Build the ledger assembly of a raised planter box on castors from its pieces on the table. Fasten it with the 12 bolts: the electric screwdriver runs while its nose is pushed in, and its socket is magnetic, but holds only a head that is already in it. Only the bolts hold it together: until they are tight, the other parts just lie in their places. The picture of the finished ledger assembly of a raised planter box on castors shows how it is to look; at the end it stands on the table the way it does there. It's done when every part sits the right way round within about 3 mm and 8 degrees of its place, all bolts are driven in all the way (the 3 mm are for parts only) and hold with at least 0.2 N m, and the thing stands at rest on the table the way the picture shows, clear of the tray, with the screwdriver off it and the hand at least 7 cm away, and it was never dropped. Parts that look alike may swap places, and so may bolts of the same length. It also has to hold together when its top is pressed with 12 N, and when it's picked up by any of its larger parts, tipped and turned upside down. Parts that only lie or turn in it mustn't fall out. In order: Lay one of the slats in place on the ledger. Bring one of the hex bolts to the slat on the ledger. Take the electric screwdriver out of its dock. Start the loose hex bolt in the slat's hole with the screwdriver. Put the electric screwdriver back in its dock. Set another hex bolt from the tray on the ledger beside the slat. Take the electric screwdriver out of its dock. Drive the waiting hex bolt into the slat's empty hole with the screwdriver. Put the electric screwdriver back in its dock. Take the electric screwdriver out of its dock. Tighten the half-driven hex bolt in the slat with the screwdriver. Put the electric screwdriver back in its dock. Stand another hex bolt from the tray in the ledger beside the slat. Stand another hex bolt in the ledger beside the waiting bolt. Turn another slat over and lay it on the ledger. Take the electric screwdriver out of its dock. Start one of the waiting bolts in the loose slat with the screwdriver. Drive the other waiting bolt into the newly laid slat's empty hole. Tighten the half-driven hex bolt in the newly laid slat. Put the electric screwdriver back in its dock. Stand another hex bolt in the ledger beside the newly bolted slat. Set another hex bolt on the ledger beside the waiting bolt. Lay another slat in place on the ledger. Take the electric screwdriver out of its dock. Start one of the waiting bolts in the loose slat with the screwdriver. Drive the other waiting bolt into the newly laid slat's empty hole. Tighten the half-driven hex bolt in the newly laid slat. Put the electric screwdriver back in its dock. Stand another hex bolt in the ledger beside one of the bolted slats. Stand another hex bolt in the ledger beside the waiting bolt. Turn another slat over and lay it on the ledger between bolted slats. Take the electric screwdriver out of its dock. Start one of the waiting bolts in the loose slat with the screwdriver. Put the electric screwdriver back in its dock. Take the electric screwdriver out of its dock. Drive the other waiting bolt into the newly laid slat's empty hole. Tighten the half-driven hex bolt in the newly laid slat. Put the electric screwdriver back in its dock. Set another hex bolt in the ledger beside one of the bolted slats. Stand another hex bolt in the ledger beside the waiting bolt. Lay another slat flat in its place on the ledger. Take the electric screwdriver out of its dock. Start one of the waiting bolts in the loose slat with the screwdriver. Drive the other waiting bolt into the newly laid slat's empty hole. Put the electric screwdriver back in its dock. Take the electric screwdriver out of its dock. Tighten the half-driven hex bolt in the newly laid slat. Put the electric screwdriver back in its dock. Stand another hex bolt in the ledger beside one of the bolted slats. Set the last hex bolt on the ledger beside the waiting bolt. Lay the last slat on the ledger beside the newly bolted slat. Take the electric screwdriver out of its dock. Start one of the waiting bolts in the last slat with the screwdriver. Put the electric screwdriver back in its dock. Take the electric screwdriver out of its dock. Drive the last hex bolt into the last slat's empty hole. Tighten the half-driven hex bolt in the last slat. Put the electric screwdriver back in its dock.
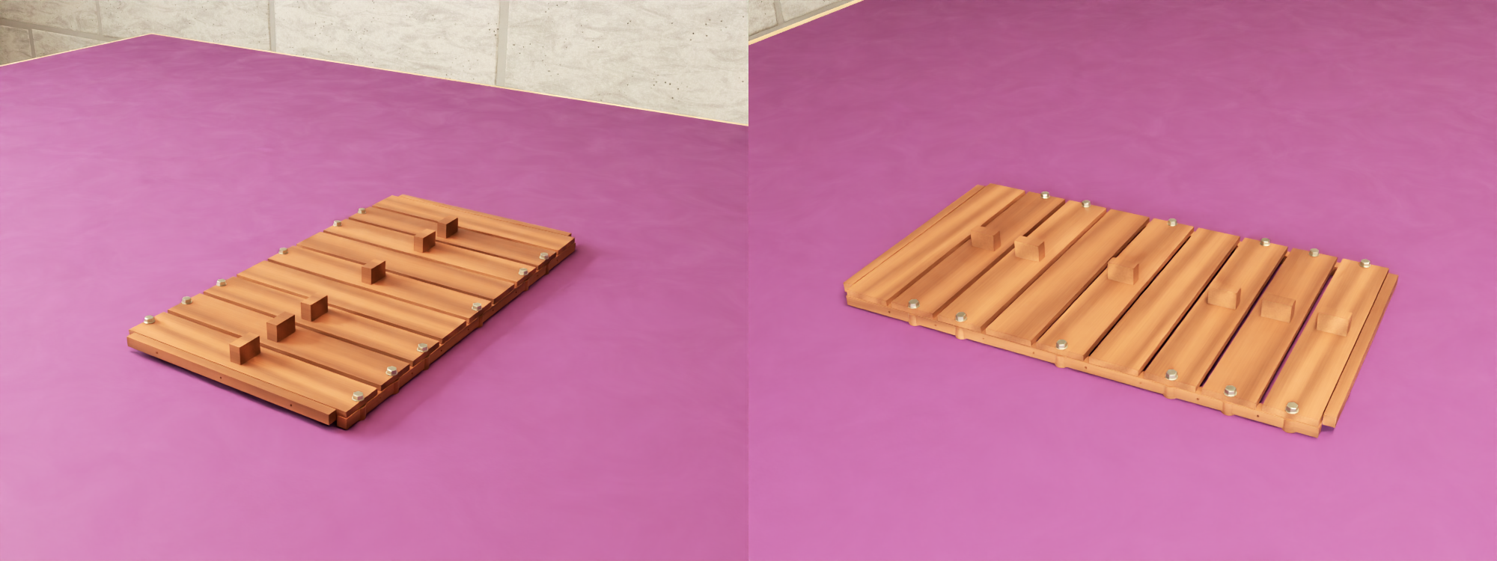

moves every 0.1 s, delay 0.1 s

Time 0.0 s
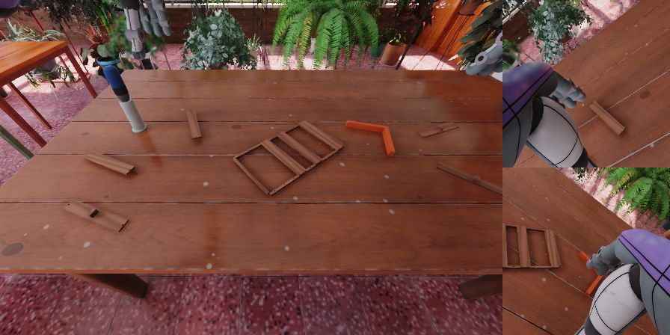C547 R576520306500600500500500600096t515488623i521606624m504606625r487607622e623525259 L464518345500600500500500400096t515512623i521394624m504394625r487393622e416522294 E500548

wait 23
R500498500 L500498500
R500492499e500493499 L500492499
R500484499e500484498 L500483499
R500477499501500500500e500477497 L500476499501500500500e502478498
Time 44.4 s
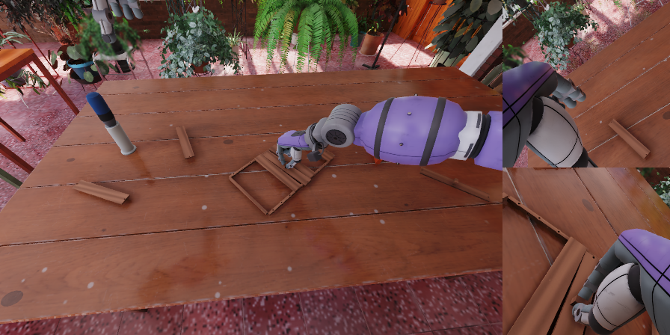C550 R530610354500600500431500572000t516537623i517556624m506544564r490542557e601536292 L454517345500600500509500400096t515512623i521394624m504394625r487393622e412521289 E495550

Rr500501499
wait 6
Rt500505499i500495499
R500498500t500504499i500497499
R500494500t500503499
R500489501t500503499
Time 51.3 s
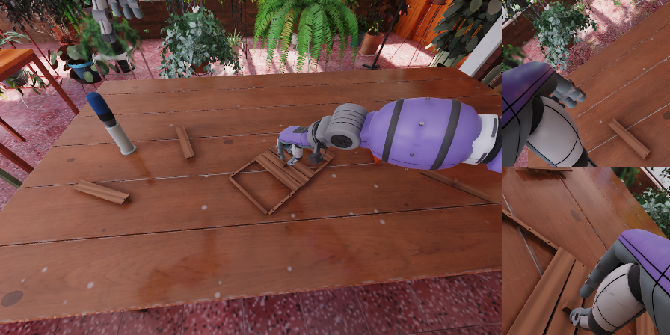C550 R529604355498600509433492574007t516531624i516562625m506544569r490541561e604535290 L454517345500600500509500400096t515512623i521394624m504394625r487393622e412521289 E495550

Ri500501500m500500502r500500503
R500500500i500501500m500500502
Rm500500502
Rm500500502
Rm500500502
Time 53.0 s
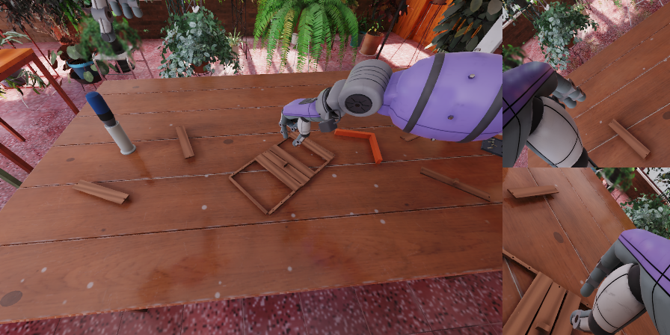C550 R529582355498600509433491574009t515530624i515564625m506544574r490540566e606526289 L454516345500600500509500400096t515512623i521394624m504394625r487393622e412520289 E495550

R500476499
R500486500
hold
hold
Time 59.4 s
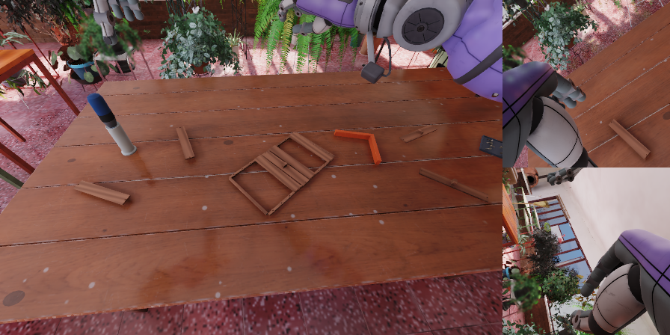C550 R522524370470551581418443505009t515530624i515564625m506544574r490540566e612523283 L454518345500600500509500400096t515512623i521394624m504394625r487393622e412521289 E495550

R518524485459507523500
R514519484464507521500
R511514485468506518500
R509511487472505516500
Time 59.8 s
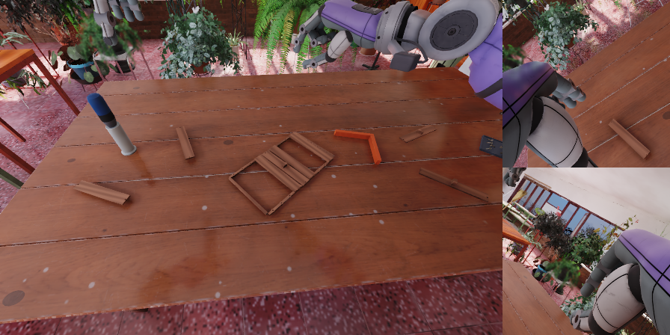C550 R530536362451577540446437556009t515530624i515564625m506544574r490540566e616526276 L454518345500600500509500400096t515512623i521394624m504394625r487393622e412521289 E495550

R507508488477505513500
R506506490481504511500
R504504492485502508500
R503502495490502506500
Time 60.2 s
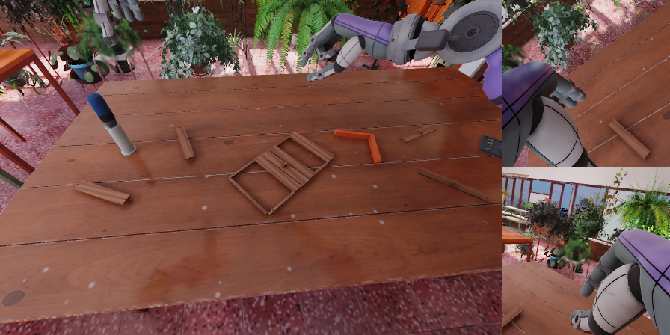C550 R532540356437576517461450578009t515530624i515564625m506544574r490540566e619526273 L454518345500600500509500400096t515512623i521394624m504394625r487393622e412521289 E495550

R502501497495501503500
R501500499498500501500
R500500500
hold
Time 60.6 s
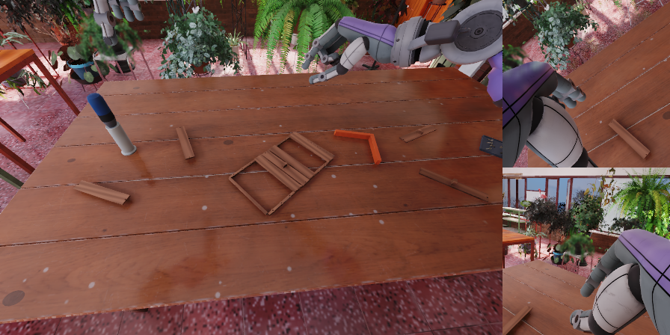C550 R533540355435575513464455582009t515530624i515564625m506544574r490540566e619527272 L454518345500600500509500400096t515512623i521394624m504394625r487393622e412521289 E495550

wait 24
Rt500498501i499502501
Rt500490502i499512502
Rt500476502i499527501
Rt500466499i499535498
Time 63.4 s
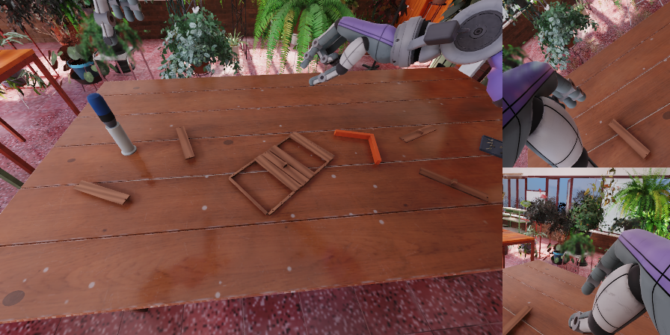C550 R533540355435575513464455582019t515524626i514572627m506544574r490540566e619527272 L454518345500600500509500400096t515512623i521394624m504394625r487393622e412521289 E495550

Rt500468497i501529496
hold
hold
hold
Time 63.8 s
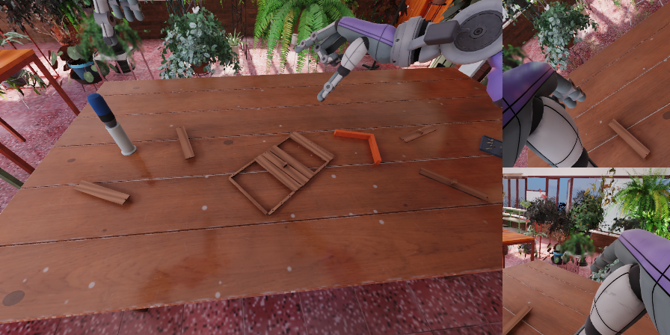C550 R533540355435575513464455582070t515489623i515605624m506544574r490540566e619527272 L454518345500600500509500400096t515512623i521394624m504394625r487393622e412521289 E495550

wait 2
Rt500503501i500498501
R506504501499500499500t500510501i500487502
R514509503499501497500t500515501i500482498
R524516504499502494500t501513499
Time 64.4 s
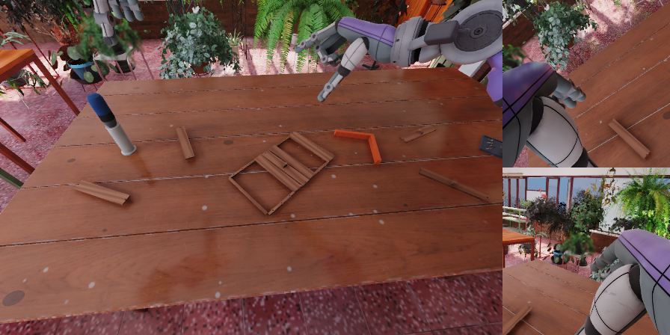C550 R534541355435575512464455582066t515491624i515602625m506544574r490540566e620527272 L454518345500600500509500400096t515512623i521394624m504394625r487393622e412521289 E495550

R531521505498502492500t500510494i500490489
R536525506497502491500t500510488i501489485
R537527507497502490500t500511484i501489487
R538527507497502490500t501510488i501490494
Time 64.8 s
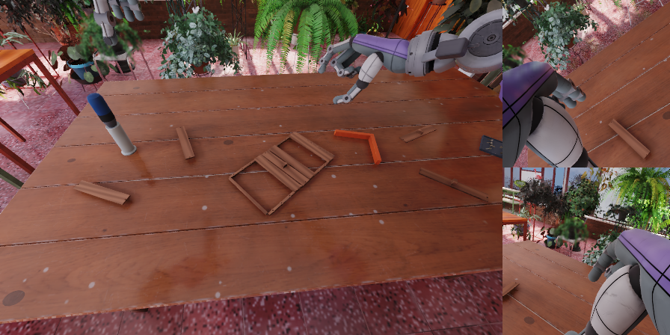C550 R544548357442581512462460584042t515507621i515584617m506544574r490540566e621528268 L454518345500600500509500400096t515512623i521394624m504394625r487393622e412521289 E495550

R540528508497502490500t501511493i501491498
R539527508498502491500t501510498i501488500
R539527509498502490500t501511499i501490500
R540527508497502490500i500495500e500500501
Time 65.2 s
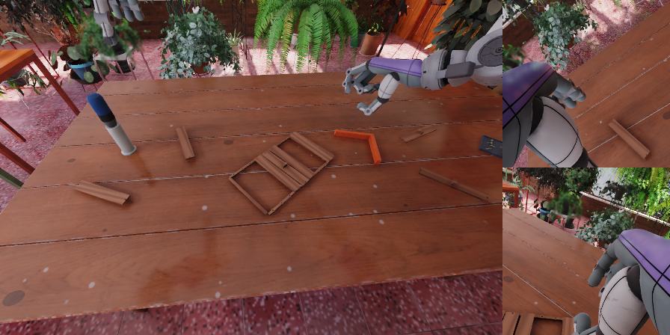C550 R564562360456589510460470587019t516522607i517568608m506544574r490540566e622529266 L454518345500600500509500400096t515512623i521394624m504394625r487393622e412521289 E495550

R539527507497502490500t501505500i500497500
R538525507498502490500t500504500i500499500
R537526507498502490500t500496500i501496499m500500499r500500499
R537527508497502490500t500498499i501496498m500500497r500500497
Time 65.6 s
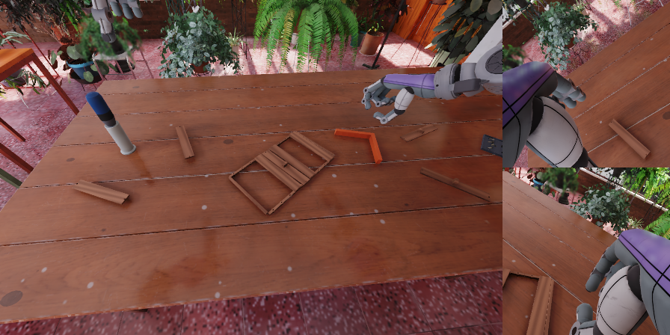C550 R581572363469595507458480589007t517531607i518562608m506544574r490540566e622529267 L454517345500600500509500400096t515512623i521394624m504394625r487393622e412520289 E495550

R538527508497502490500
R538526507498503490500m500500497r500500497
R538528506497503490500i500499500m500500497r500500497
R536526507497502490500m500500497e492503512
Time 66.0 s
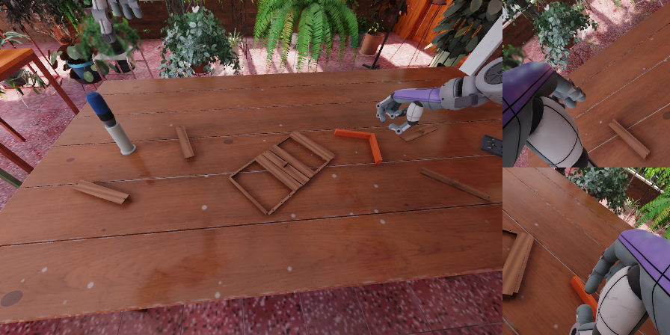C550 R596583366482598505459488590008t517528606i519559606m506544571r490540563e620532270 L454517345500600500509500400096t515512623i521394624m504394625r487393622e412520289 E495550

R535525506498502490500t500501500m500500497r500501498
R530519506499502492500
R524517504498501493500m500500498r500501499
R513510503r500501499
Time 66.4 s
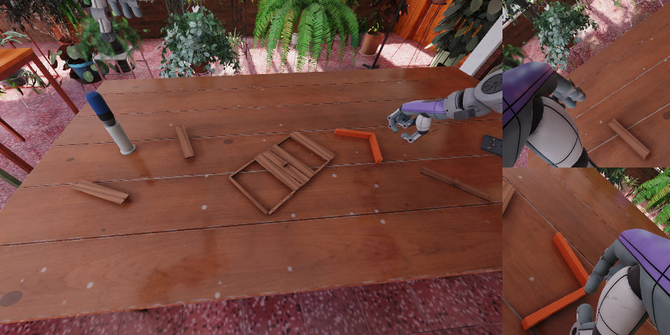C550 R613594368496600501461498592006t517529606i519558606m506544567r490541560e616534275 L454516345500600500509500400096t515512623i521394624m504394625r487393622e413520289 E495550

R505504502500501498500
hold
hold
hold
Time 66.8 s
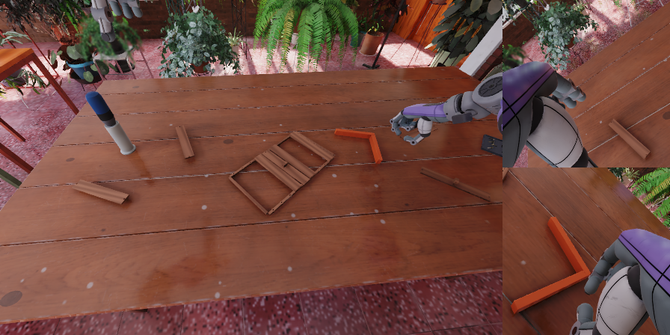C550 R617597369500600500462500592006t517530606i519558606m507544566r490542559e615535277 L454516345500600500509500400096t515512623i521394624m504394625r487393622e413520289 E495550

hold
B500498500
B500496500
B500493500
B500490500
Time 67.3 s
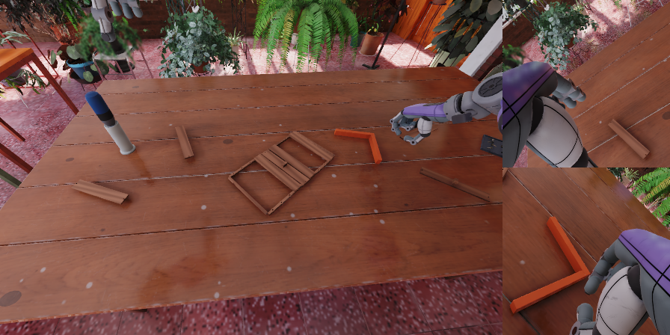C550 R617597369500600500462500592006t517530606i519558606m507544566r490542559e615535277 L454517345500600500509500400096t515512623i521394624m504394625r487393622e413520289 E495550

B500488500
B500485500
B500483500
B500480500
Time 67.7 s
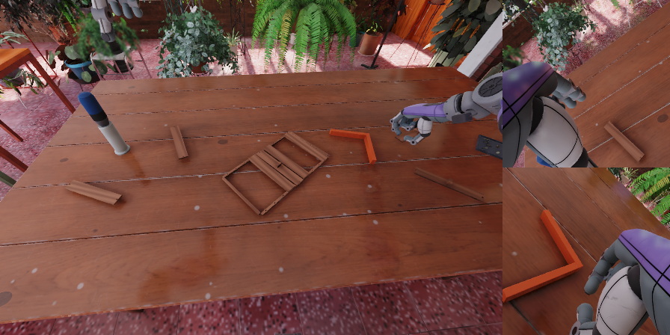C550 R617597369500600500462500592006t517530606i519558606m507544566r490542559e615535277 L454516345500600500509500400096t515512623i521394624m504394625r487393622e413520289 E495550

B500477500
B500475500
B500473500
B500472500
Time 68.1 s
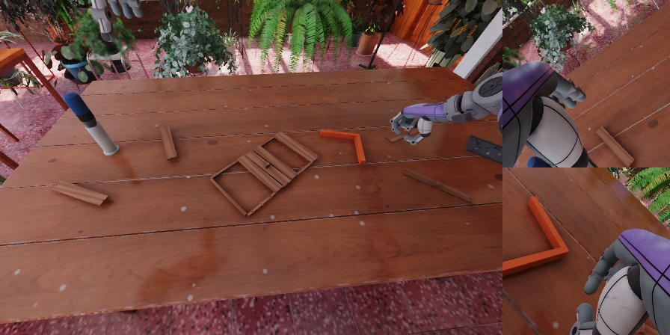C550 R617597369500600500462500592006t517530606i519558606m507544566r490542559e615535277 L454516345500600500509500400096t515512623i521394624m504394625r487393622e413520289 E495550

B500470500
B500467500
B500466500
B500464500
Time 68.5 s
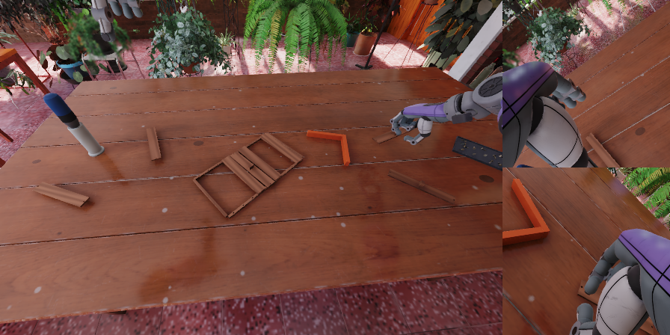C550 R617597369500600500462500592006t517530606i519558606m507544566r490542559e617535277 L454516345500600500509500400096t515512623i521394624m504394625r487393622e414520289 E495550

B500463499
B500463499
B500462500
B500460500
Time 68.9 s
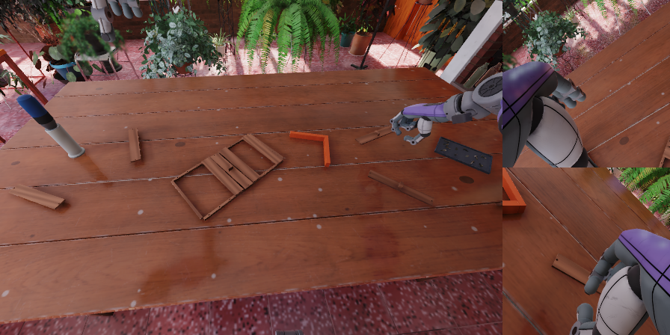C550 R617597369500600500462500592006t517530606i519558606m507544566r490542559e615535277 L454516345500600500509500400096t515512623i521394624m504394625r487393622e412520289 E495550

B500460500
B501459500
B501460500
B500459500
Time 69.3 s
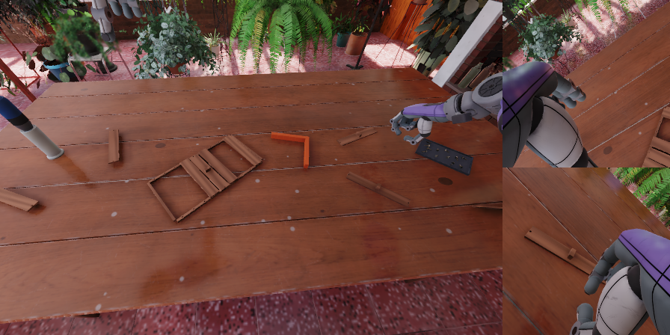C550 R617597369500600500462500592006t517530606i519558606m507544566r490542559e615535277 L454516345500600500509500400096t515512623i521394624m504394625r487393622e412520289 E495550

B500460500
B500460500
B500461500
B500462500
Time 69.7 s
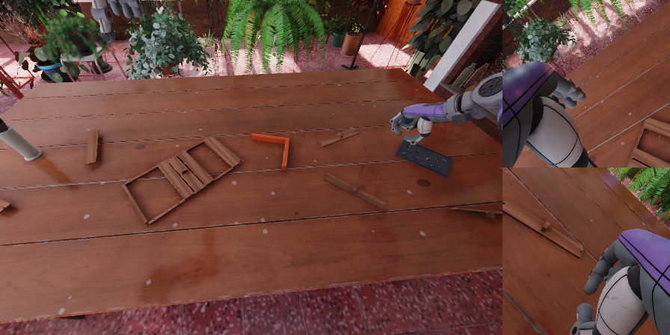C550 R617597369500600500462500592006t517530606i519558606m507544566r490542559e615535277 L454516345500600500509500400096t515512623i521394624m504394625r487393622e412520289 E495550

B500462500
B500463500
B500465500
B500467500
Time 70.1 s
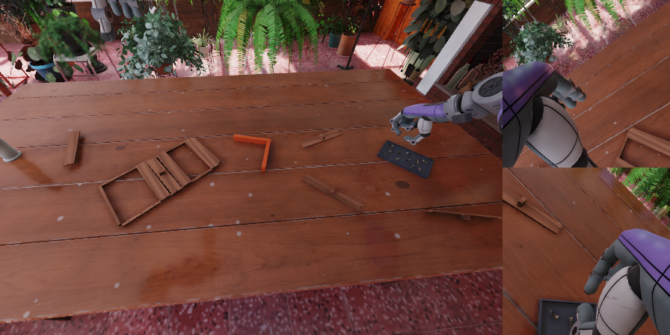C550 R617597369500600500462500592006t517530606i519558606m507544566r490542559e615535277 L454516345500600500509500400096t515512623i521394624m504394625r487393622e412520289 E495550

B500469500
B500471500
B500472499
B500474499
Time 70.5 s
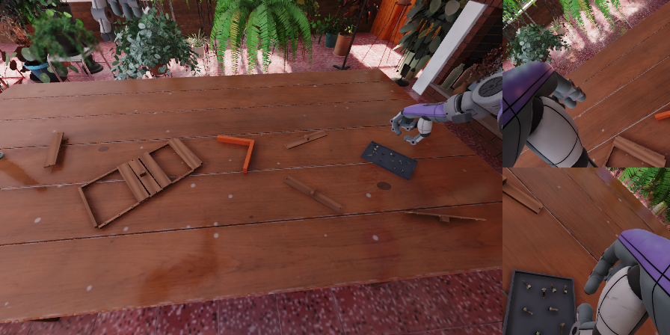C550 R617597369500600500462500592006t517530606i519558606m507544566r490542559e615535277 L454516345500600500509500400096t515512623i521394624m504394625r487393622e412520289 E495550

B500476500
B500478500
B500481500
B500484500
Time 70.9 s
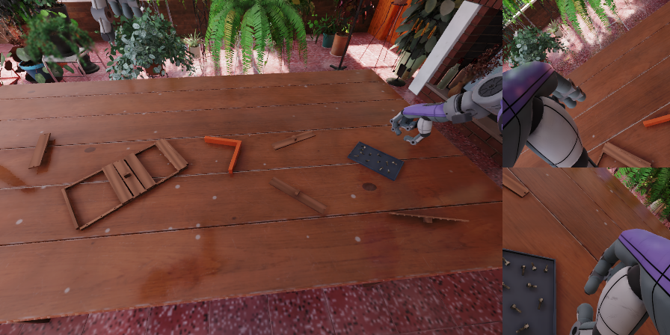C550 R617597369500600500462500592006t517530606i519558606m507544566r490542559e615535277 L454516345500600500509500400096t515512623i521394624m504394625r487393622e412520289 E495550

B500486500
B500488500
B500491500
B500494500
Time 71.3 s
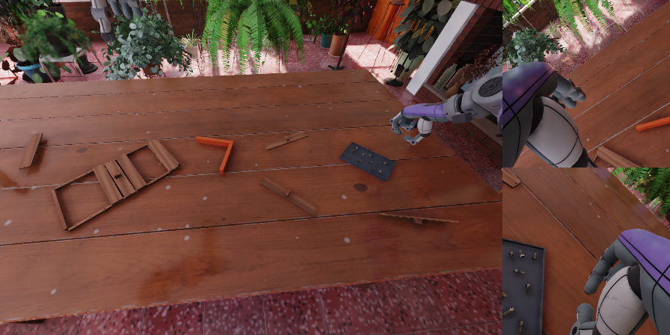C550 R617597369500600500462500592006t517530606i519558606m507544566r490542559e615535277 L454516345500600500509500400096t515512623i521394624m504394625r487393622e412520289 E495550

hold
hold
hold
hold
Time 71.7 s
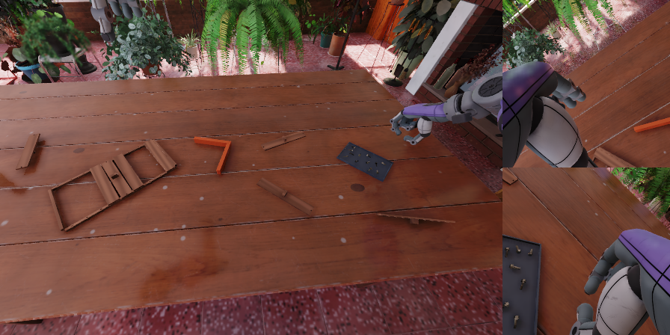C550 R617597369500600500462500592006t517530606i519558606m507544566r490542559e615535277 L454516345500600500509500400096t515512623i521394624m504394625r487393622e412520289 E495550

hold
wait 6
R500499500t500501500
R500495500t500503499i500497499m500501499r500500499
R501492499t500504499m500501498r500501498
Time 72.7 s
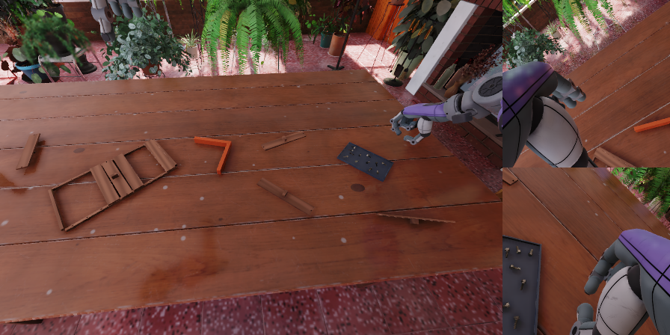C550 R617596369500600500462500592006t517530606i519558606m507544566r490542559e615535277 L454516345500600500509500400096t515512623i521394624m504394625r487393622e412520289 E495550

R502499500t500500501i499504502m500499507r500498506
R503510500t500500501m500499505r500499506
R503515501t500500501
R503512501m500500502r500500503
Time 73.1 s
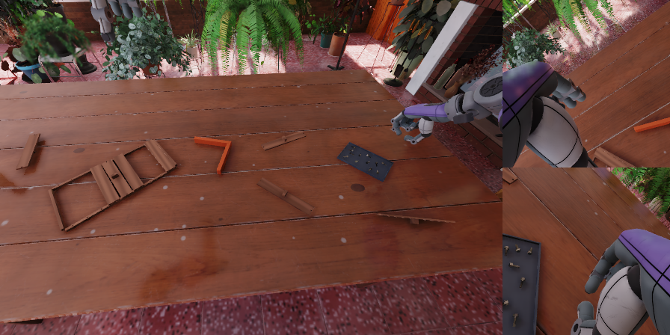C550 R618598369500600500462500592005t517532606i518561608m507543570r490541563e615535277 L454516345500600500509500400096t515512623i521394624m504394625r487393622e413520289 E495550

R501507500m500500502
Rm500500502r500499502
Rm500500502
Rm500500502
hold
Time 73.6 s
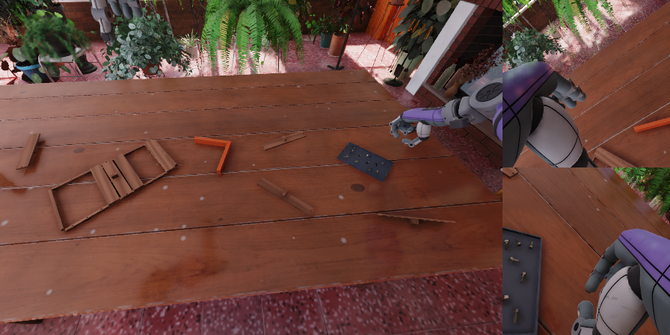C550 R618600369500600500462500592004t517533606i518561608m507543573r490540566e614537278 L454516345500600500509500400096t515512623i521394624m504394625r487393622e412520289 E495550

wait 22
R500498500500499500500
R499492500
R493493498501496501500
R484504494502491501500
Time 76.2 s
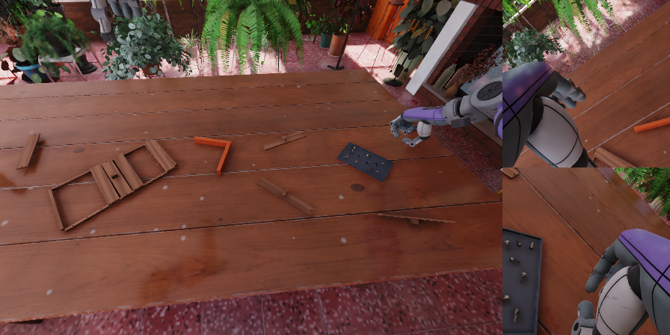C550 R618599369500600500461500592004t517533606i518561608m507543574r490540566e614536278 L454516345500600500509500400096t515512623i521394624m504394625r487393622e412520289 E495550

R477513491503488502500
R473515490503486502500
R473516490503485502500
R476519491502487502500
